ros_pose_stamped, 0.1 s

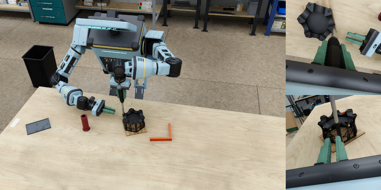R 459 58 839, 3 99 -15, 100 -3 0, 12. L 478 133 994, -1 0 -100, 0 -100 0, 28. Base. Camera 1744 590 2098, -75 -19 -64, -23 97 -3
right_pose: {position: {x: 0.4591, y: 0.0576, z: 0.8386}, orientation: {x: -0.545, y: -0.529, z: -0.466, w: 0.453}}
right_gripper: {position: 0.0118}
left_pose: {position: {x: 0.4776, y: 0.1329, z: 0.9935}, orientation: {x: 1.000, y: -0.001, z: -0.005, w: 0.001}}
left_gripper: {position: 0.0277}
base: {forward: 0.0000, left: 0.0000, turn_left: 0.000}

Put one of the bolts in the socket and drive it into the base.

right_pose: {position: {x: 0.4590, y: 0.0576, z: 0.8385}, orientation: {x: -0.545, y: -0.529, z: -0.466, w: 0.453}}
left_pose: {position: {x: 0.4780, y: 0.1332, z: 0.9915}, orientation: {x: 1.000, y: -0.001, z: -0.006, w: 0.002}}
left_gripper: {position: 0.0000}
base: {forward: 0.0000, left: -0.0002, turn_left: 0.000}
